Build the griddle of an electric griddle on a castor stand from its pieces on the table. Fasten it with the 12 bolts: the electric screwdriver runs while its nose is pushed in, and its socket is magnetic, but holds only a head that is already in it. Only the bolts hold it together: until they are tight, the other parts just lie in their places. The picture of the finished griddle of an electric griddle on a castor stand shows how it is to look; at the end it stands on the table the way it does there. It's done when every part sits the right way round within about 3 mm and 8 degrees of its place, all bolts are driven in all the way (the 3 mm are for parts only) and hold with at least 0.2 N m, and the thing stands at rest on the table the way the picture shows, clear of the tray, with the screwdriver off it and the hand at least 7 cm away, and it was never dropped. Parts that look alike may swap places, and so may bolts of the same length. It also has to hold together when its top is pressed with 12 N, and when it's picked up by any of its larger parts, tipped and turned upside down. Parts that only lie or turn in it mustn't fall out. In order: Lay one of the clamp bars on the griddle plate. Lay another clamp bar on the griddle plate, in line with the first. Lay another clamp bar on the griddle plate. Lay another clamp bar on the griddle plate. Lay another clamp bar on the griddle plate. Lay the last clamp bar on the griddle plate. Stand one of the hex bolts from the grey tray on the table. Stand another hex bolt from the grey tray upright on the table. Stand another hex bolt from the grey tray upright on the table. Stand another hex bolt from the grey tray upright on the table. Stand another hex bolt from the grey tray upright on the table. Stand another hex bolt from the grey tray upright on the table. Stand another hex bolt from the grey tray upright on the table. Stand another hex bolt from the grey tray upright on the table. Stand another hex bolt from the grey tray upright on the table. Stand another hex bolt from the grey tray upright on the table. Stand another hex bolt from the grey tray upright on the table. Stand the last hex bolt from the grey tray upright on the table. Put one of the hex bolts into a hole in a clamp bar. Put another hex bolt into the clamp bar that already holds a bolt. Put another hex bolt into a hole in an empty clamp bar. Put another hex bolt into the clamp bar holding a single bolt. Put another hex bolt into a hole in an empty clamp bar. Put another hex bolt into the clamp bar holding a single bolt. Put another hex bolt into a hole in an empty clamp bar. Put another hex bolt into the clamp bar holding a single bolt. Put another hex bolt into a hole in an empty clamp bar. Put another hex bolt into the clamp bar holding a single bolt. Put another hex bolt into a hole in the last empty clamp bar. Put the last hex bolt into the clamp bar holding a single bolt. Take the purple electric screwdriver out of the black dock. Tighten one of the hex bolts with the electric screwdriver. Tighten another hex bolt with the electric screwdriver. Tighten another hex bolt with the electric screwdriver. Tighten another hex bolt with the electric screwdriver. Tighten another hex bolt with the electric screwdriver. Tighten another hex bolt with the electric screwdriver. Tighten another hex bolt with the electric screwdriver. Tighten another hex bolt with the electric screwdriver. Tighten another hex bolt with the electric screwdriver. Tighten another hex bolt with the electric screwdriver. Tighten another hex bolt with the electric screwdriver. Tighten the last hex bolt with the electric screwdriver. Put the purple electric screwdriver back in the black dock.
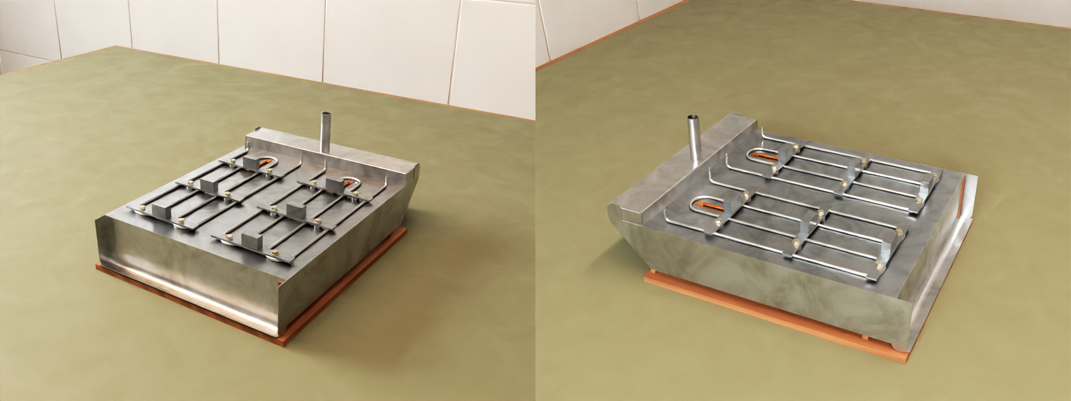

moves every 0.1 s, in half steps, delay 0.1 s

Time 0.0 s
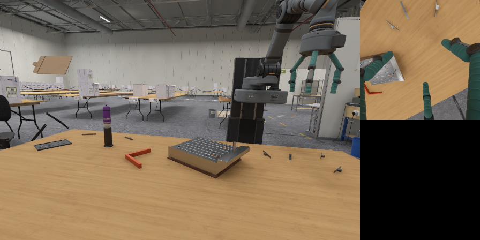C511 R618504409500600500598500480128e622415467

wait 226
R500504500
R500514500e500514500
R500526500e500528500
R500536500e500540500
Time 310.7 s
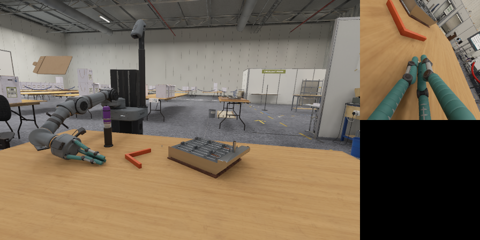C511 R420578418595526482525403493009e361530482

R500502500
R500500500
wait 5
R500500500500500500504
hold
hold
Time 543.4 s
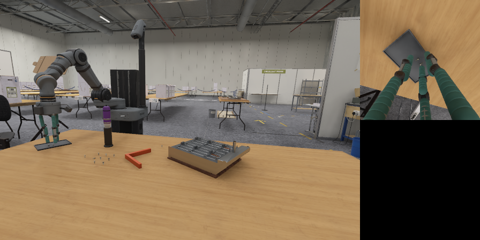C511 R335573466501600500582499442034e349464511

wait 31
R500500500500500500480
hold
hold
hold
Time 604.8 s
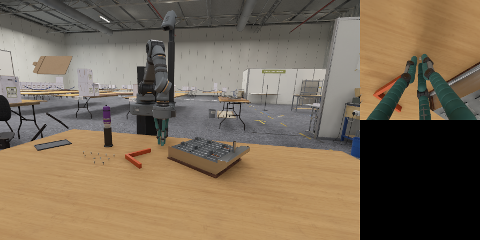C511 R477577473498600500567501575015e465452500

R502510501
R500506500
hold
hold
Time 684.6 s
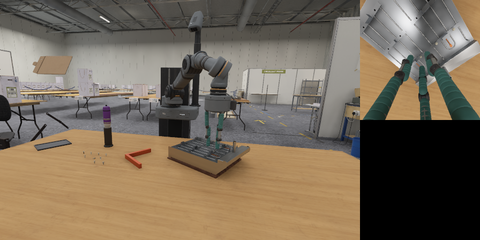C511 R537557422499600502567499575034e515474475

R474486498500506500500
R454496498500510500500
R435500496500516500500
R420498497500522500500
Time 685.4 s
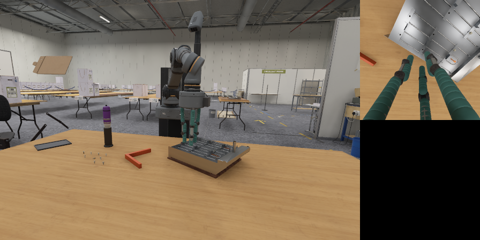C511 R507555420500600501584500554034e496466476

R400500497500528500500
R398500496500528500500
R398500496500526500500
R398500496500526500500
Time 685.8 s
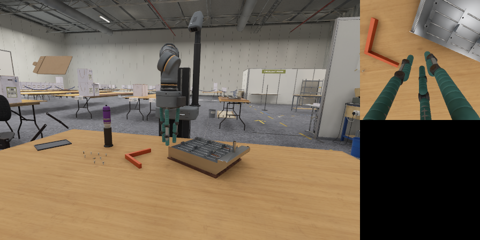C511 R487555420501600501593499537034e486465476

R398498496499526502500
R397498498499526502500
R397500498500526500500
R398500496500526500500
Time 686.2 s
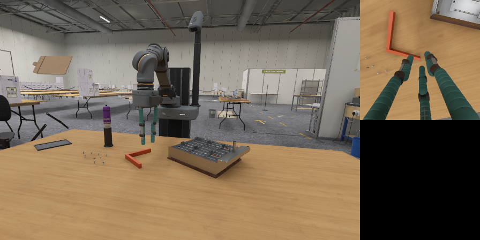C511 R461555419501600500599499515034e469466475

R400502497500526500500
R400500497499528502500
R401502496499526502500
R406504495500524500500
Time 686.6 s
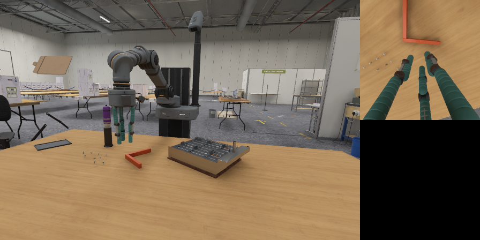C511 R439555418501600500600499495034e456472474

R416510495500522500500
R434518495499518502500
R454532498499512502500
R474546498499506502500
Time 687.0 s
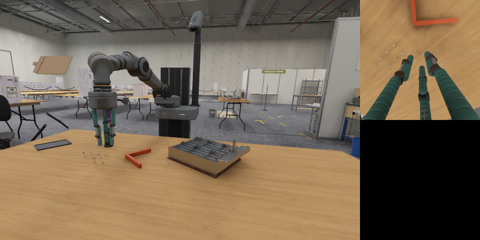C511 R425558418501600500598499482034e448479472

R487552498
R496550499500502500500
R500540500
R501530498
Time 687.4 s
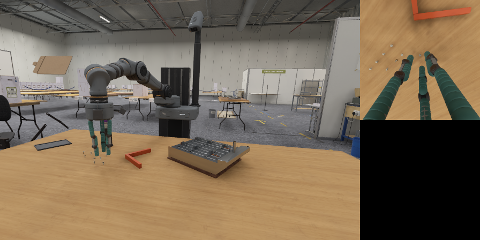C511 R423570418501600501598499480034e445485471

R501520498
R500512500
hold
hold
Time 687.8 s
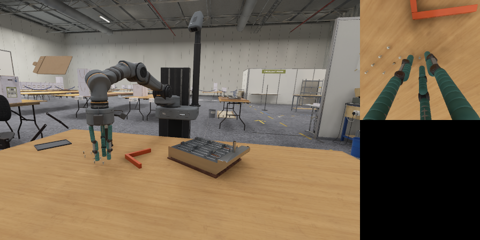C511 R423573418501600500598499480034e445486470

R500500500
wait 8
R500500500500500500481
R498504499
R498508499497500500500
R497510500
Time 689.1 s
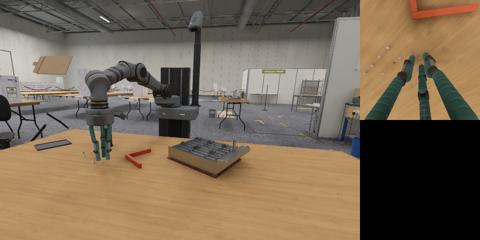C511 R422574417501600499598499480016e445485470

R497510500497500500500
R498514499
R500516497
R501516498
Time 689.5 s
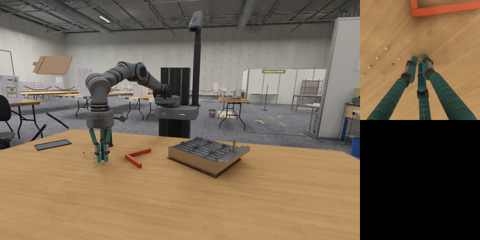C511 R422577417500600498598499480015e445486470

R500512500
R500506500
R500502500498500499500
hold
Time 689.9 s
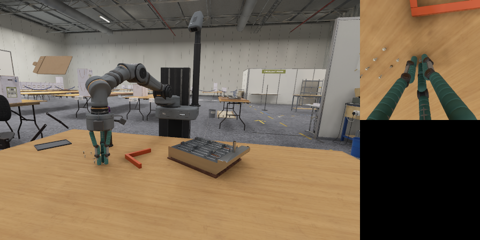C511 R422579417501600498598499480015e445487470

hold
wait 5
R500500500500500500485
hold
hold
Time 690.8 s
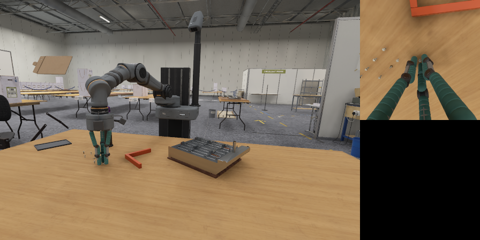C511 R422579417501600498598499480007e444486470

hold
hold
hold
hold
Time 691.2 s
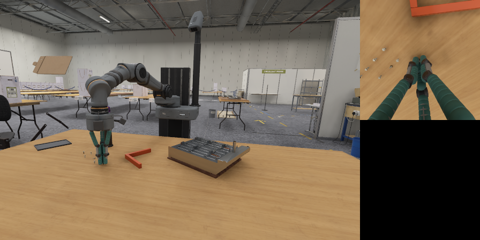C511 R422579417501600498598499480006e444486470

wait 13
R500498500
R500492500
R503488500
R510484500
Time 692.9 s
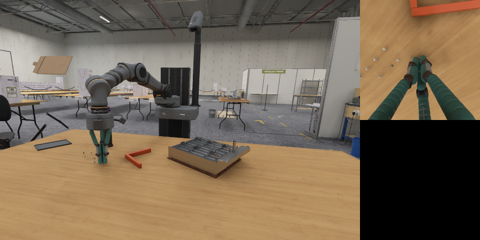C511 R422577417501600498598499480006e444485471

R523484500
R540488497
R558490496
R578488496502500501500
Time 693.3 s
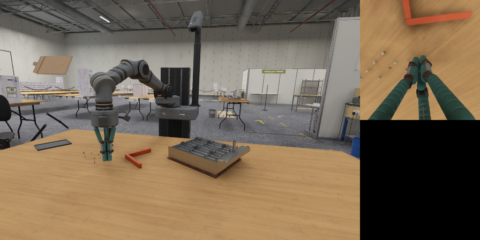C511 R430574417501600497598499480006e450481471

R594484495
R600482493
R600482493
R602484494
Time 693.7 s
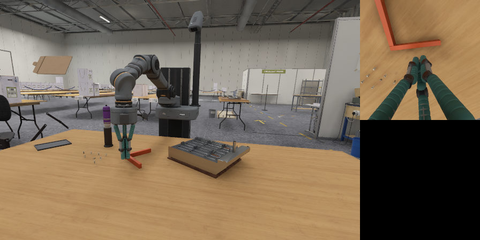C511 R452571415500600498598499480006e464475470

R602484494503500500500
R600484493
R600486493
R601486496
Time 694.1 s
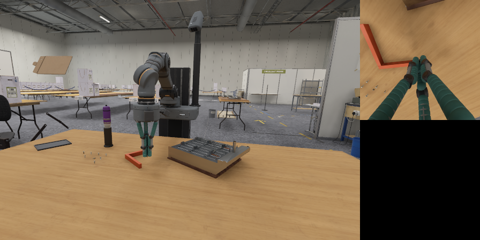C511 R474567414500600499598500479006e478473470

R601484496
R601482496501498498500
R599484494
R600486493
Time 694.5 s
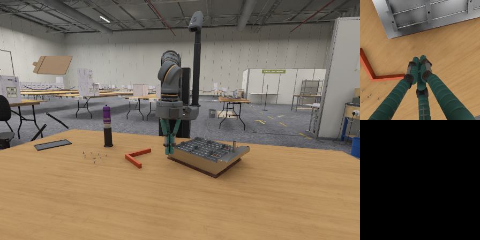C511 R496563413501600500598499480006e492473470

R600486493
R598486493500500500500
R590486493
R576488495
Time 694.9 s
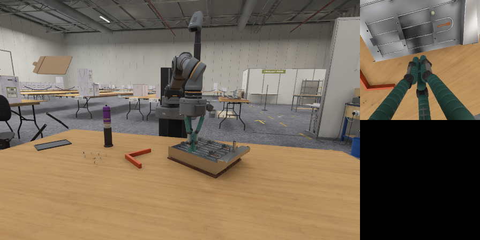C511 R518560411500600500598500480006e505479468

R558494496
R538498496
R522504497
R510506500
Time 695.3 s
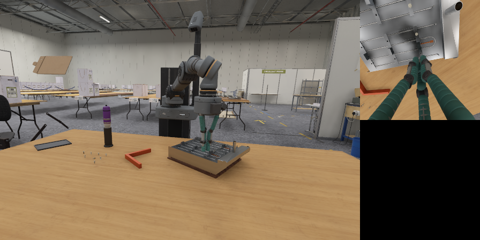C511 R527560411500600500598500480006e511484468

R503506500
hold
R498502499
hold
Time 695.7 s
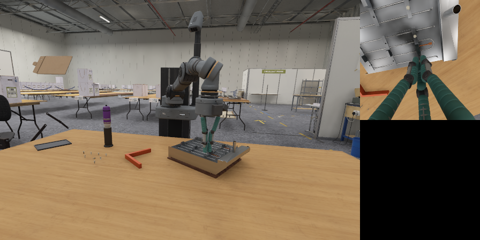C511 R528561411501600500598499480006e511484468

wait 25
R502500501
R505500504502500501500
R506500505
R506502505503500502500
